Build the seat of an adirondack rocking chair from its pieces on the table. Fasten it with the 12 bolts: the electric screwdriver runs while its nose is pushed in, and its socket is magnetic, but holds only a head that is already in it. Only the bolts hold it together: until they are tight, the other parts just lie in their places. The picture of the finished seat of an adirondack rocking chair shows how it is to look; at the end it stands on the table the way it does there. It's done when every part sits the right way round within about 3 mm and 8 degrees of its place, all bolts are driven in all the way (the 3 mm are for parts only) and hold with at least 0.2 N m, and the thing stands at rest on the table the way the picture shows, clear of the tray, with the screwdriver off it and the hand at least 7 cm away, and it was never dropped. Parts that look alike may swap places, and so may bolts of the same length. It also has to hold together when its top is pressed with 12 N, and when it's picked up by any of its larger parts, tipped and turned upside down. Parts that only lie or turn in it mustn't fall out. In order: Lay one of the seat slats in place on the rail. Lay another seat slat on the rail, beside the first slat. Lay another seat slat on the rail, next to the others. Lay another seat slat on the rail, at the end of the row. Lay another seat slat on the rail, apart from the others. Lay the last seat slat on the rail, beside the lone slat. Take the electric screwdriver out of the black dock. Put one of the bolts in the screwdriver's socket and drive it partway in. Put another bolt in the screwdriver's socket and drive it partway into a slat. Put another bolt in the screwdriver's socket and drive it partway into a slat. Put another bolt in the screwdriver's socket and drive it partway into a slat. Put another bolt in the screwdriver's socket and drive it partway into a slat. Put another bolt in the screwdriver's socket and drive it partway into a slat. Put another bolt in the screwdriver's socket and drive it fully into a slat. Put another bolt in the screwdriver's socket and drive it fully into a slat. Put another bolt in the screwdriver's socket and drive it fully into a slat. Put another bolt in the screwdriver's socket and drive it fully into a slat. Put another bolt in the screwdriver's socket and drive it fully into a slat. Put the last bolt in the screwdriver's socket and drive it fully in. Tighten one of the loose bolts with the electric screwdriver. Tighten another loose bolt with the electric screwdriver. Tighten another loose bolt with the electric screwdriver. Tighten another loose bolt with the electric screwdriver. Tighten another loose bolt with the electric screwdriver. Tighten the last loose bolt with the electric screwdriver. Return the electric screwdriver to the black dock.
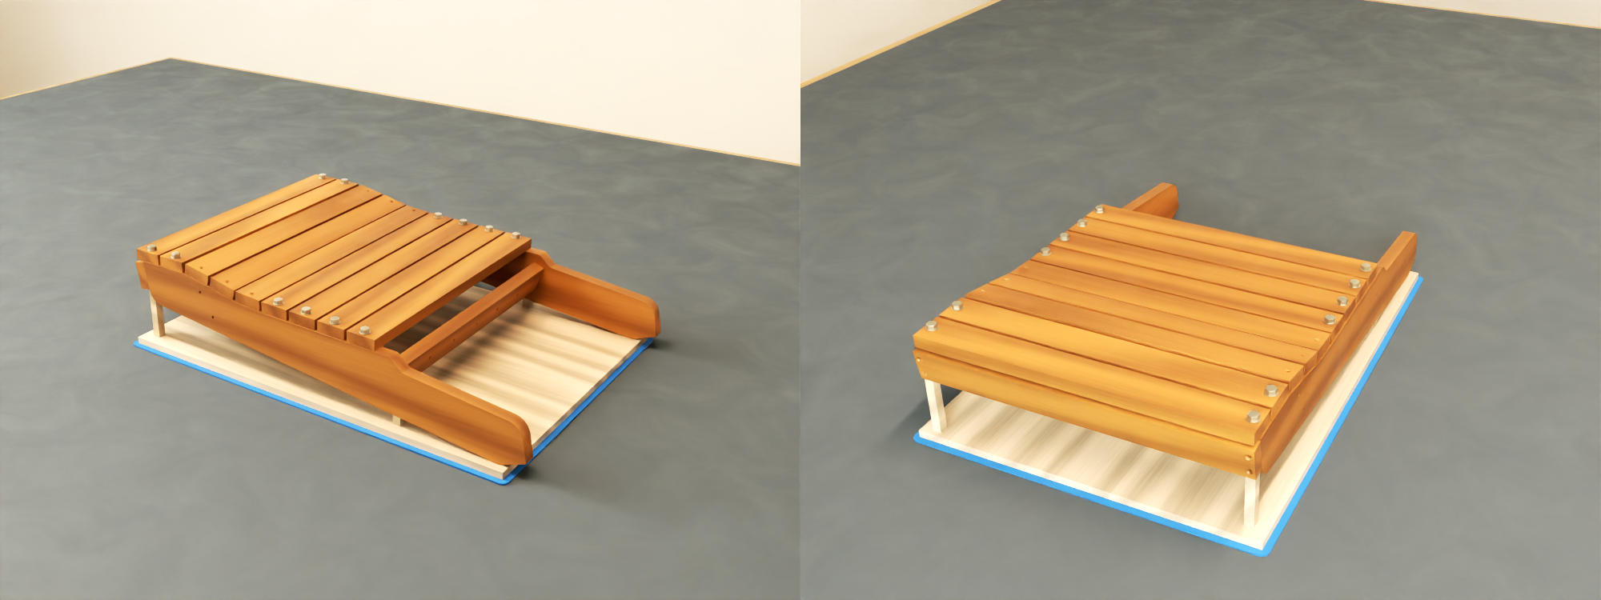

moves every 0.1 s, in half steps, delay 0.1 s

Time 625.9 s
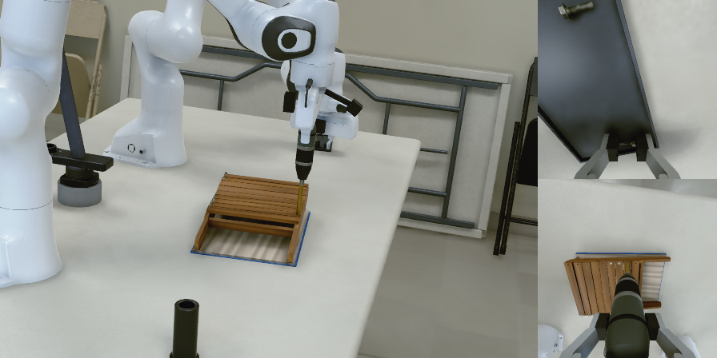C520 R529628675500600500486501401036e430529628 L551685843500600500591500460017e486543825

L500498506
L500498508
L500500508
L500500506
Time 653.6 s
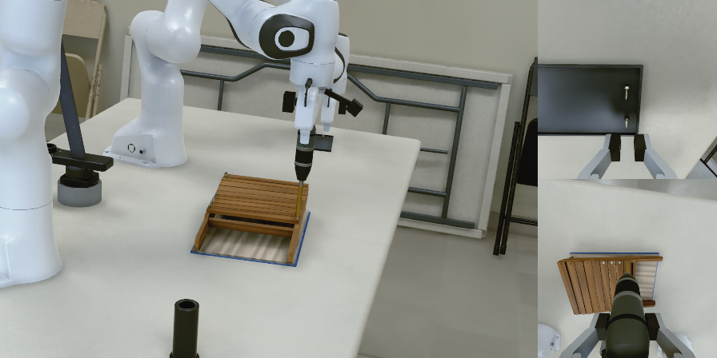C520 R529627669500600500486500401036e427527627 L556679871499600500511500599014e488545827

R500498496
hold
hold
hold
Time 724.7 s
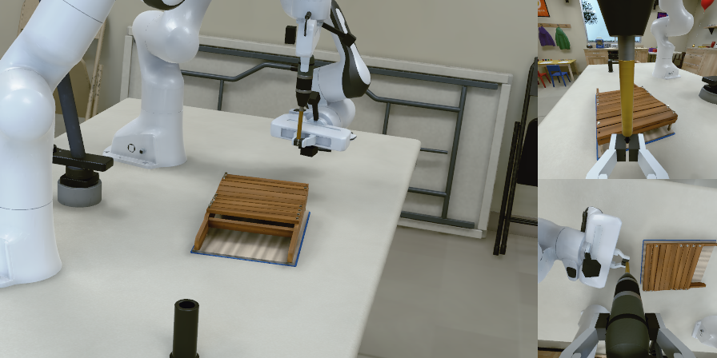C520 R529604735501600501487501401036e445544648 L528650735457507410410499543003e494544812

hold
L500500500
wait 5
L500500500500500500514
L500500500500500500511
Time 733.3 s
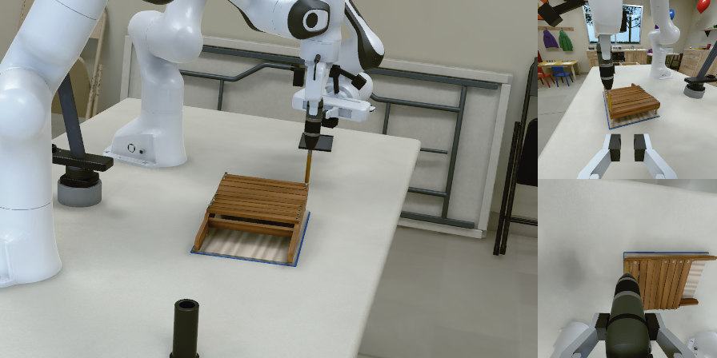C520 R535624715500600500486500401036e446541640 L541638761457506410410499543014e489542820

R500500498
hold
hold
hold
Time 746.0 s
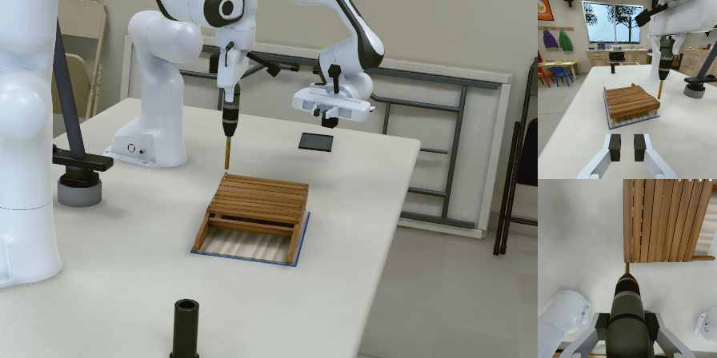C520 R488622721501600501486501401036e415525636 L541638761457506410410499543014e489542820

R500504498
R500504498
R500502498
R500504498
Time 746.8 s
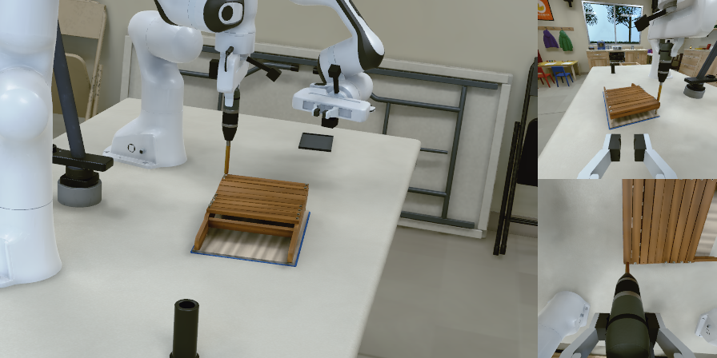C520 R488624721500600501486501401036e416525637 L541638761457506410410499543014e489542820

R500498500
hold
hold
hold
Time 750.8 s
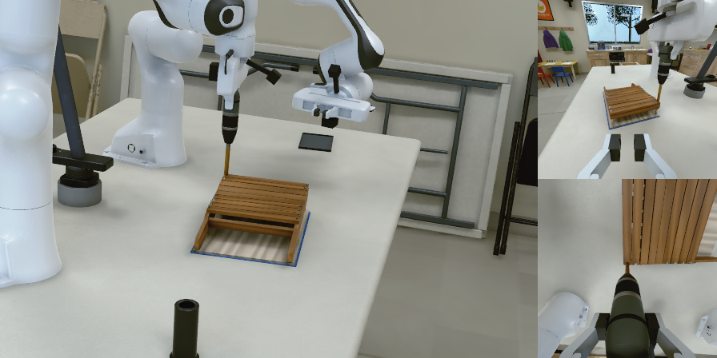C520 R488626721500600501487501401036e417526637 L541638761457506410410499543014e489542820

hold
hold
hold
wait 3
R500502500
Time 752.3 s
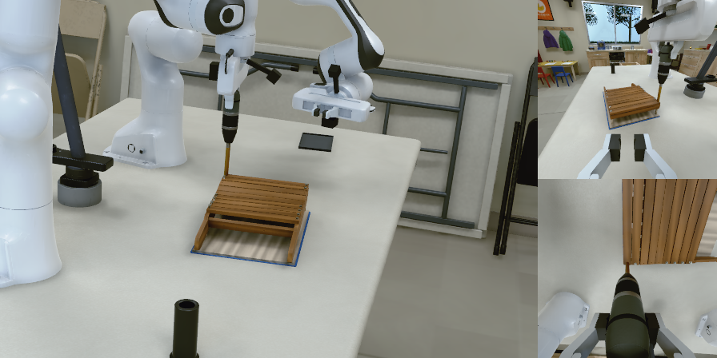C520 R488625721500600501487501401036e417526637 L541638761457506410410499543014e489542820

hold
hold
hold
hold
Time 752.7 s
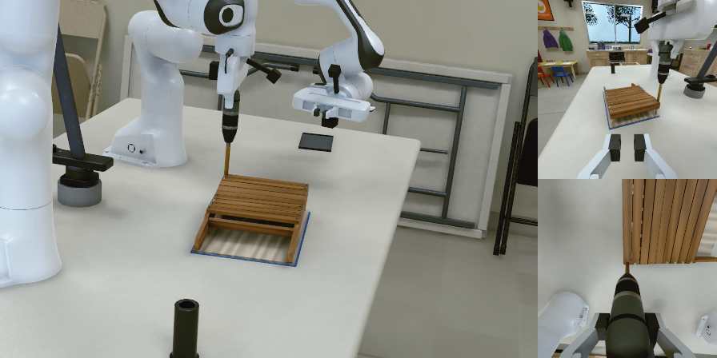C520 R488625721500600501486501401036e417525637 L541638761457506410410499543014e489542820

hold
R500500500
R500492500
R500482500
R500476492
R499478484
R499488478
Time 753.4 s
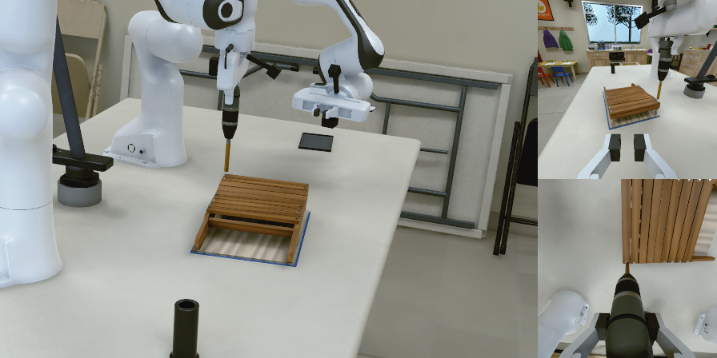C520 R487622719501600501487501401036e415525636 L541638761457506410410499543014e489542820

R497494480
R497498484
R500500492
R500500496
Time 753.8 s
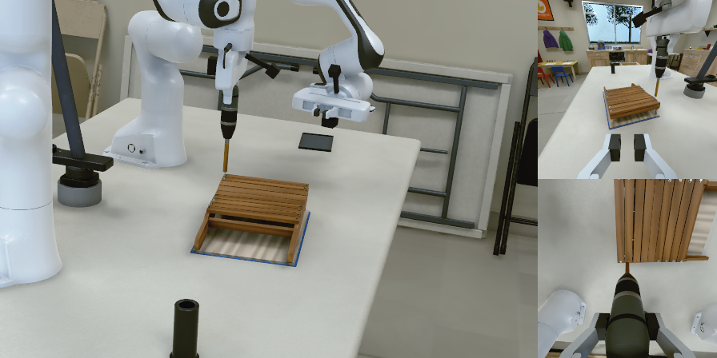C520 R487621716501600501486501401036e411524635 L541638761457506410410499543014e489542820

hold
hold
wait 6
R500502500
R500504498
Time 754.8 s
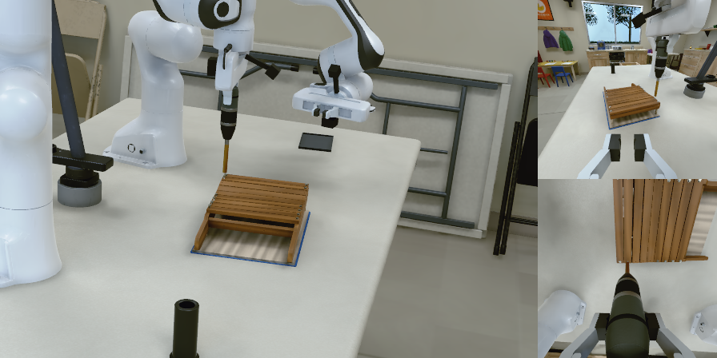C520 R487622715501600501486501401036e411524635 L541638761457506410410499543014e489542820

R500504498
R500502500
R500504500
R500504500
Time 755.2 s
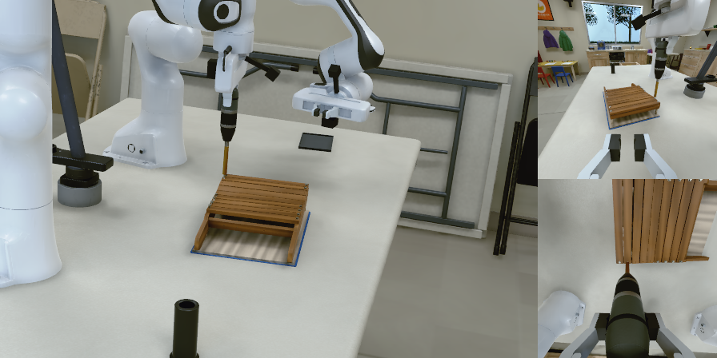C520 R487623715501600501486501401036e412524635 L541638761457506410410499543014e489542820

R500504500
hold
hold
hold
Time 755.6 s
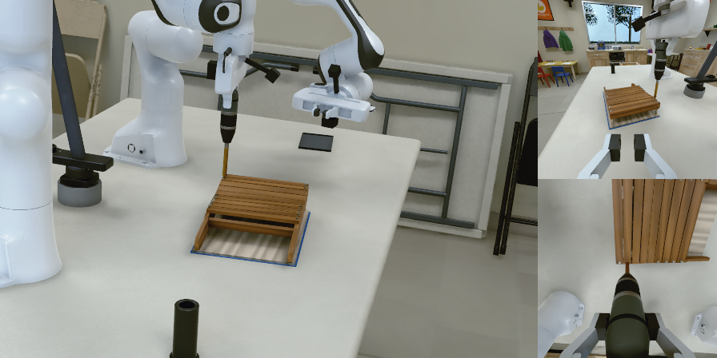C520 R487624715500600501486501401036e412524635 L541638761457506410410499543014e489542820

hold
hold
hold
hold
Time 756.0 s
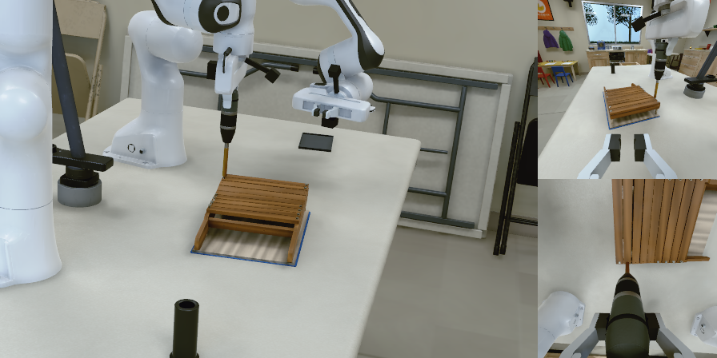C520 R487624715500600501486501401036e412524635 L541638761457506410410499543014e489542820

hold
hold
R502502498
hold
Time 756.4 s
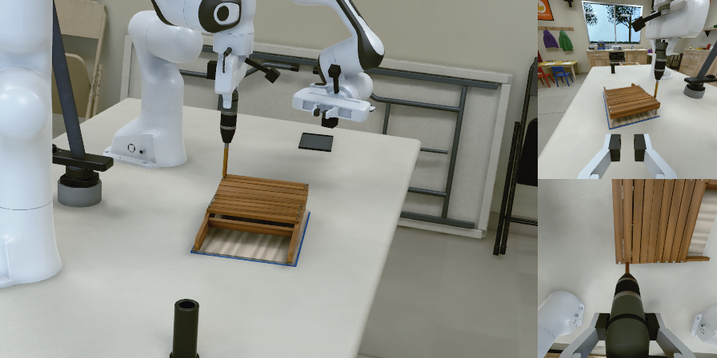C520 R487624715500600501486501401036e412524635 L541638761457506410410499543014e489542820

R502502496
hold
R500502498
R498502502
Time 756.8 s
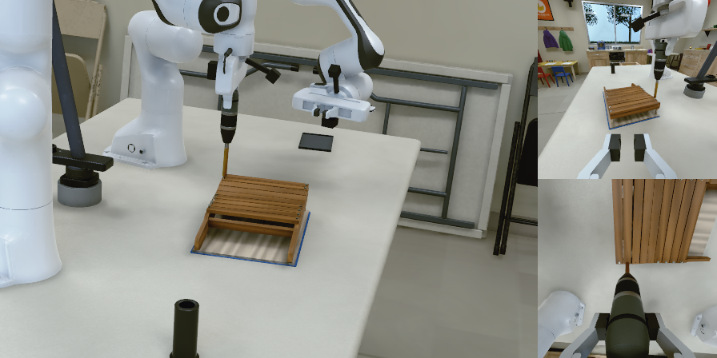C520 R487624715500600501487501401036e412524635 L541638761457506410410499543014e489542820

hold
R498504502
R500506500
R500508500
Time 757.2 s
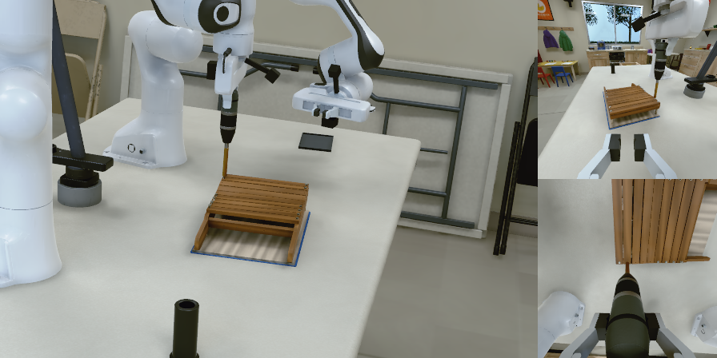C520 R487624715501600501486501401036e412524635 L541638761457506410410499543014e489542820

hold
hold
hold
hold
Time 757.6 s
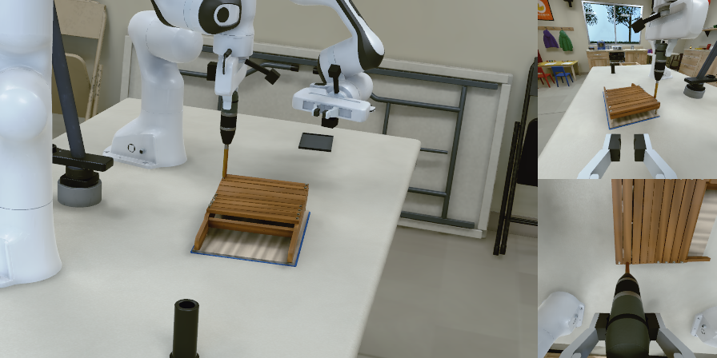C520 R487624715500600501486501401036e412524635 L541638761457506410410499543014e489542820

hold
hold
hold
hold
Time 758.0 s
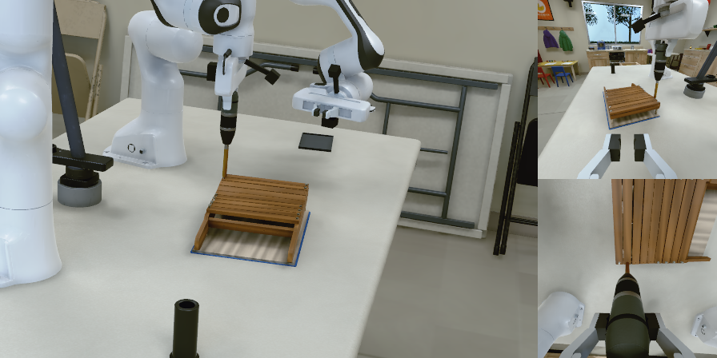C520 R487624715500600501486501401036e412524635 L541638761457506410410499543014e489542820

hold
hold
R498504500
R498506500
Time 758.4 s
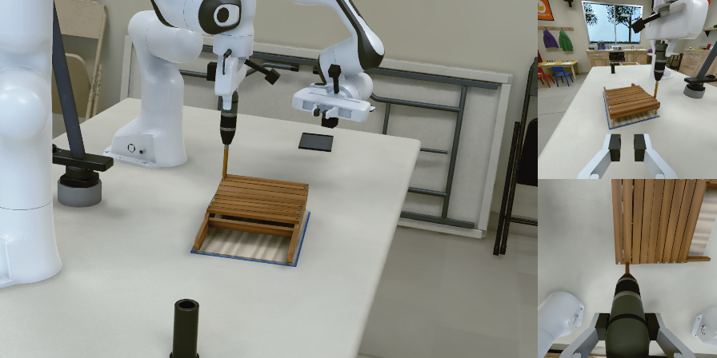C520 R487624715500600501486501401036e412524635 L541638761457506410410499543014e489542820

hold
R500506500
hold
hold
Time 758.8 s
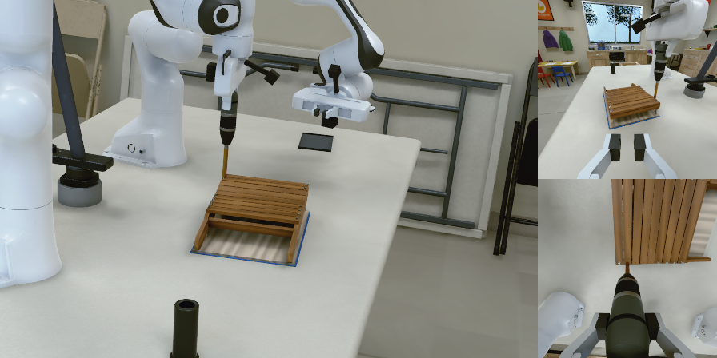C520 R487625715501600501487501401036e412524635 L541638761457506410410499543014e489542820

hold
R500506500
hold
hold
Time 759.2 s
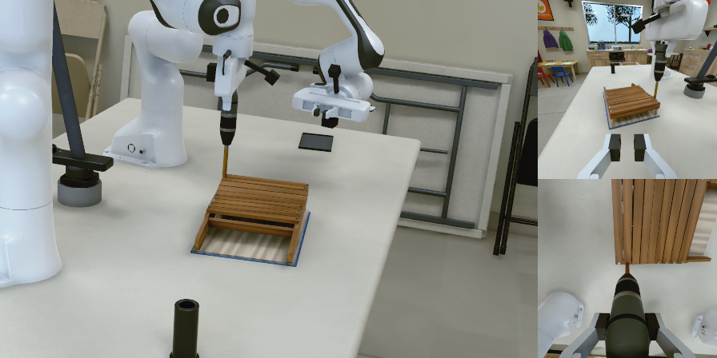C520 R487625715501600501486501401036e413524635 L541638761457506410410499543014e489542820

hold
R500506500
hold
hold
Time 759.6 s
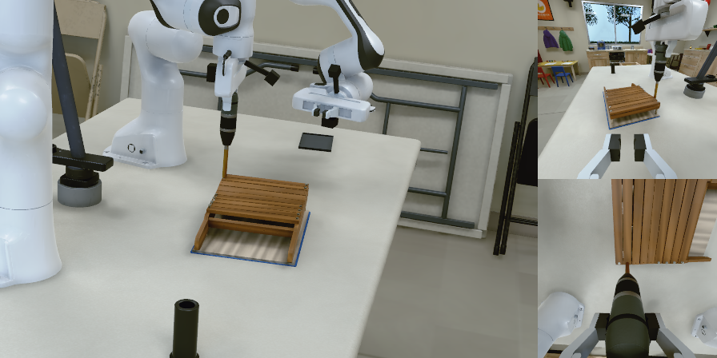C520 R487625715500600501486501401036e413524635 L541638761457506410410499543014e489542820

hold
hold
hold
R502506500
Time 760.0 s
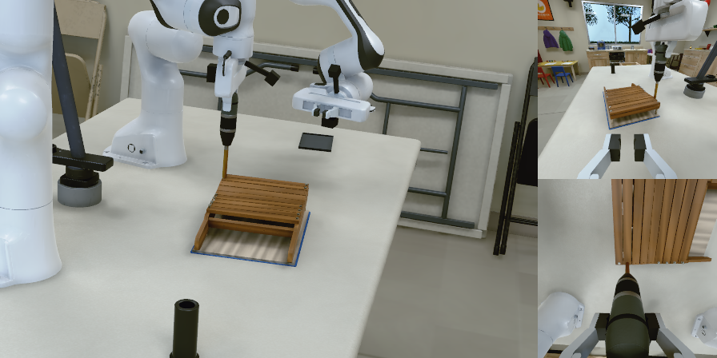C520 R487625715500600501487501401036e413524635 L541638761457506410410499543014e489542820

hold
hold
hold
hold
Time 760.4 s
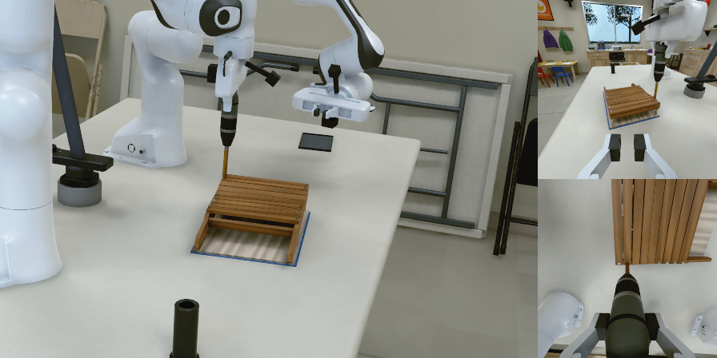C520 R487625715500600501486501401036e413524635 L541638761457506410410499543014e489542820

hold
hold
R500506500
hold
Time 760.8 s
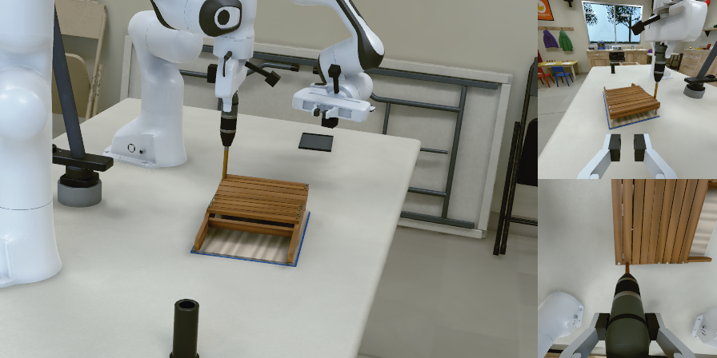C520 R487626715500600501487501401036e413524635 L541638761457506410410499543014e489542820

hold
hold
hold
hold
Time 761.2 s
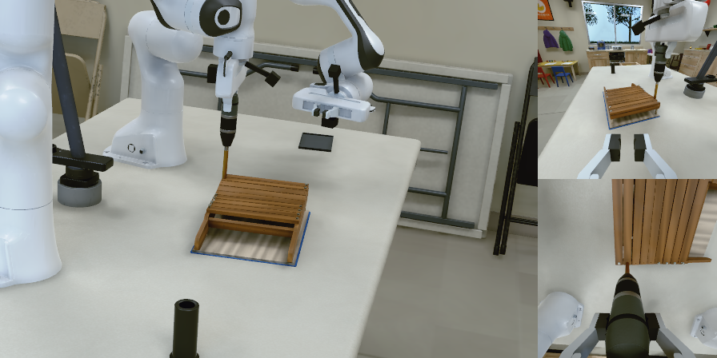C520 R487626715500600500488500401036e413524635 L541638761457506410410499543014e489542820

hold
hold
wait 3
R500500500
R500494500
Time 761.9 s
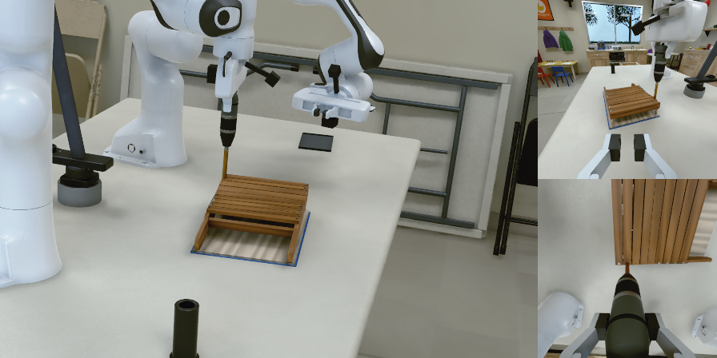C520 R487626715500600501487501401036e413524635 L541638761457506410410499543014e489542820

R500498500
R500508498
R502508498
R502506500
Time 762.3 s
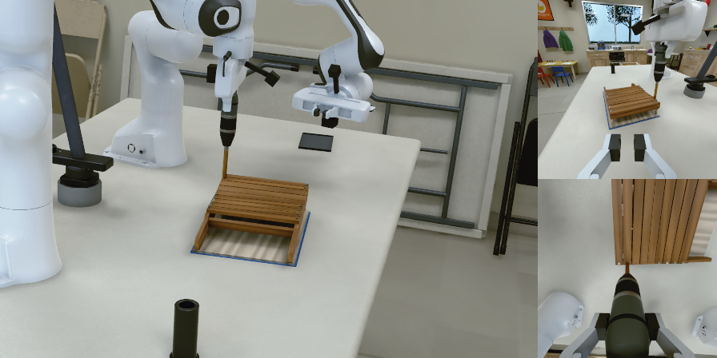C520 R487626715500600501487501401036e413524635 L541638761457506410410499543014e489542820

R500500500
R500496498
R500496498
R500498500
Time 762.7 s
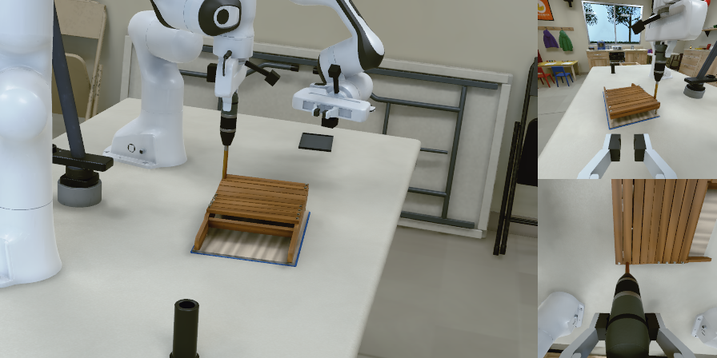C520 R487625715500600501487501401036e413524635 L541638761457506410410499543014e489542820

hold
hold
hold
hold
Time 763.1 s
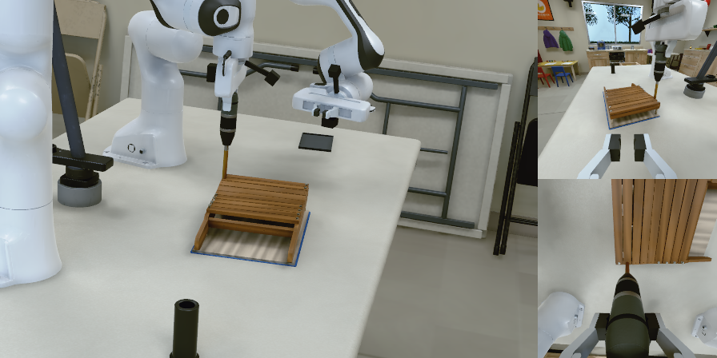C520 R487625715500600501486501401036e412524635 L541638761457506410410499543014e489542820

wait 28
R500496500
R500488500
R500478500
R500468500
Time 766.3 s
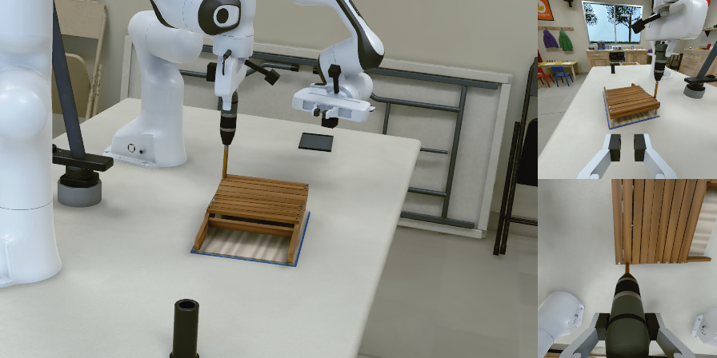C520 R487624715501600501486501401036e412524635 L541638761457506410410499543014e489542820

R500470498
R502474492
R499478480
R496488456
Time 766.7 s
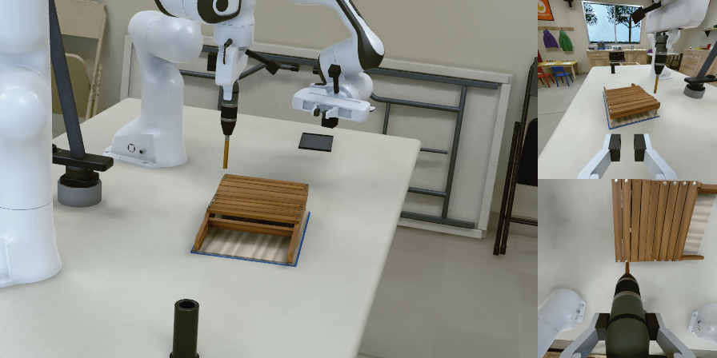C520 R487618714501600501486501401036e409523634 L541638761457506410410499543014e489542820

R491496436
R490500422
R490502424
R493512442
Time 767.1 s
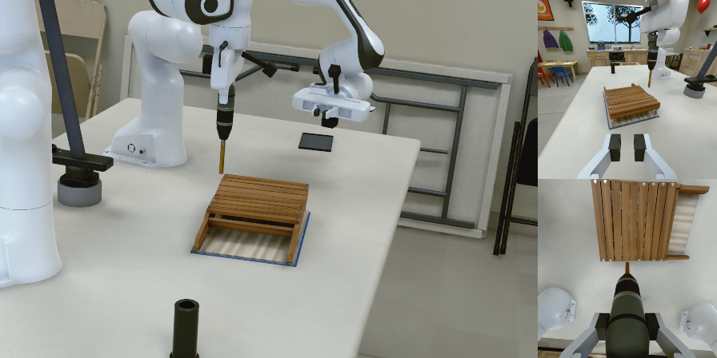C520 R485618700501600501487501401036e399522630 L541638761457506410410499543014e489542820

R496522464
R497524482
R498520494
R498514500
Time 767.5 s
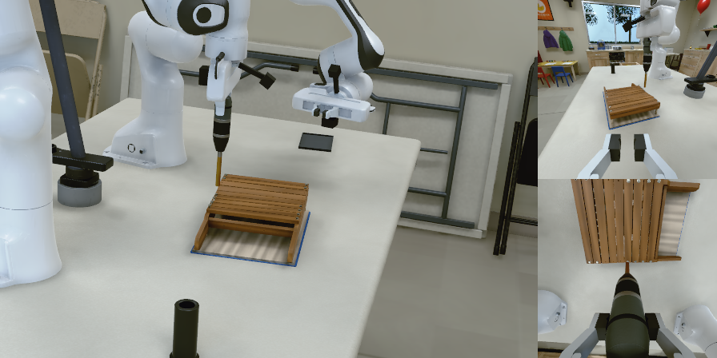C520 R484622693501600501486501401036e395522629 L541638761457506410410499543014e489542820

R500506502
hold
R500498500
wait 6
R500500500
R498504500
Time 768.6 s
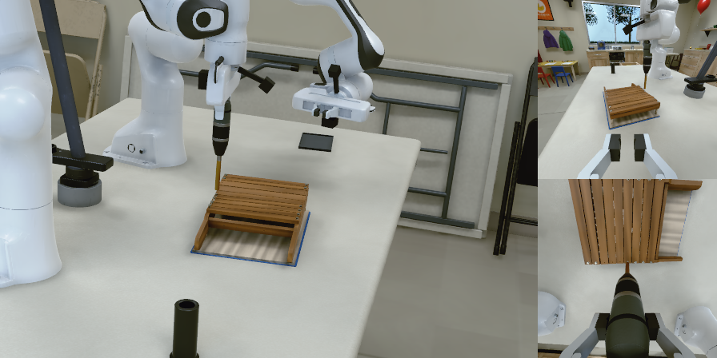C520 R484624693501600501486501401036e396522629 L541638761457506410410499543014e489542820

R498508498
R500506498
R500504500
R500504500
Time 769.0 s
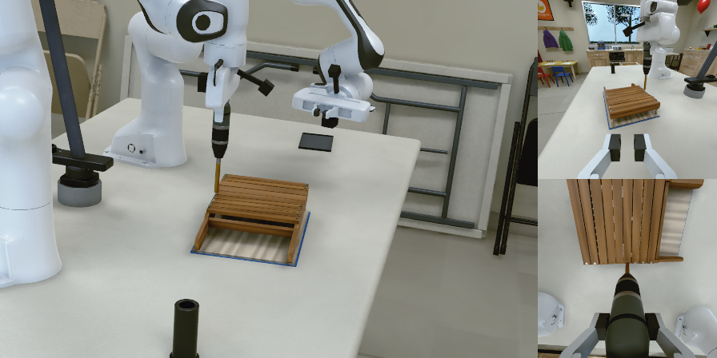C520 R484626692500600501486501401036e397522629 L541638761457506410410499543014e489542820

R498504500
R500502500
R500502500
hold
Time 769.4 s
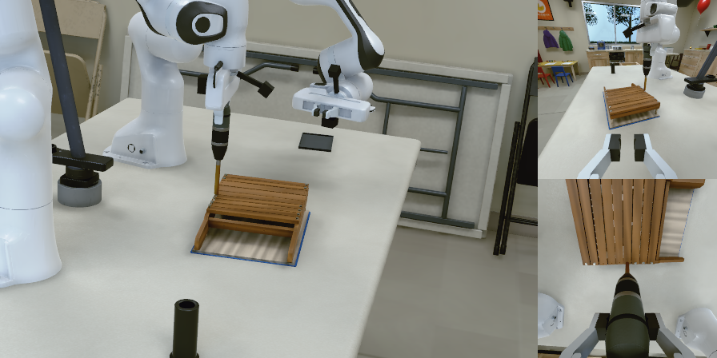C520 R484626693501600501486501401036e397522629 L541638761457506410410499543014e489542820

hold
hold
hold
hold
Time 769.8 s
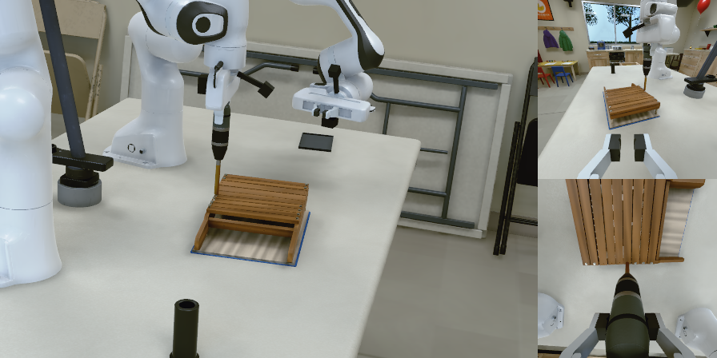C520 R484626692501600501486501401036e397522630 L541638761457506410410499543014e489542820

hold
hold
hold
R500502498
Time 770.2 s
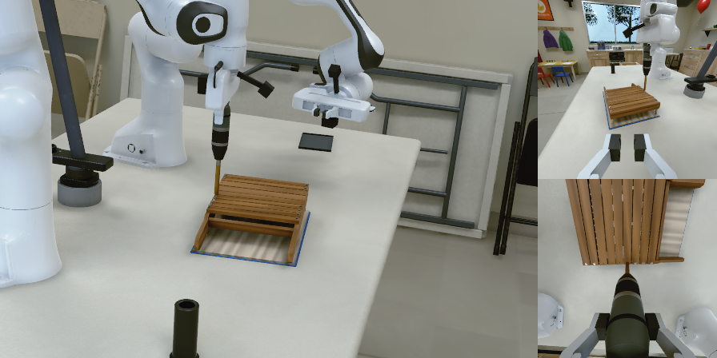C520 R484626692501600501486501401036e397522629 L541638761457506410410499543014e489542820

R502502498
R502502498
hold
hold
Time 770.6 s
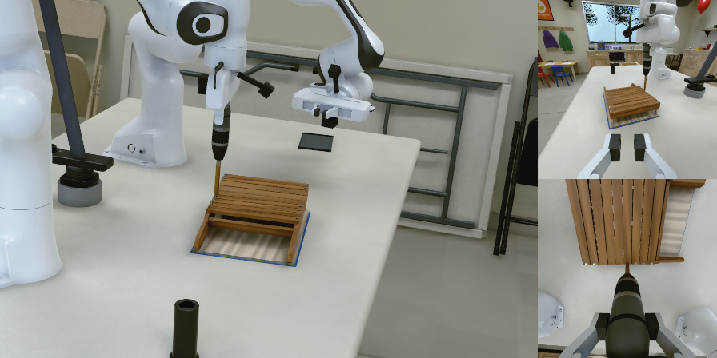C520 R484627692500600501486501401036e397522629 L541638761457506410410499543014e489542820

R498500500
R498502500
R498504502
R500506500
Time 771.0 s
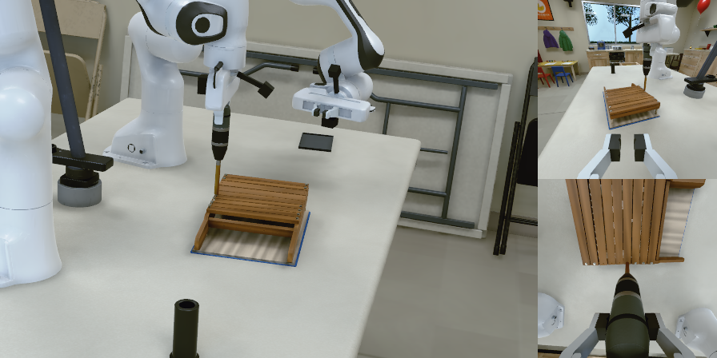C520 R484627692501600501486501401036e397522629 L541638761457506410410499543014e489542820

R500506500
hold
hold
R500504500
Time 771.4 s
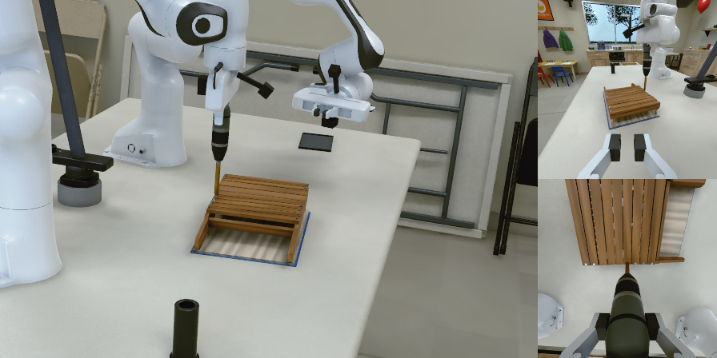C520 R484627692501600501486501401036e398522630 L541638761457506410410499543014e489542820

hold
hold
hold
hold
